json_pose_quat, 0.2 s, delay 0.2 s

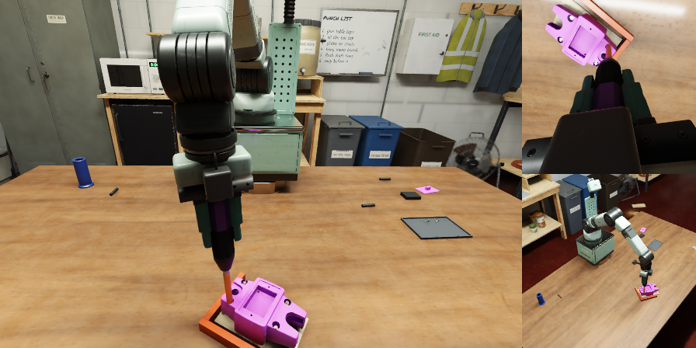R 563 -91 953, 0 7 -100, 27 -96 -6, 32. Camera 877 -56 1187, -91 6 -41, 5 100 3
{"arm": {"position": [0.563, -0.091, 0.953], "rotation": [0.033, -0.990, -0.135, -0.006], "gripper": 0.032}}

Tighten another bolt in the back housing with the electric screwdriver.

{"arm": {"position": [0.564, -0.093, 0.954], "rotation": [0.035, -0.990, -0.134, -0.006], "gripper": 0.000}}
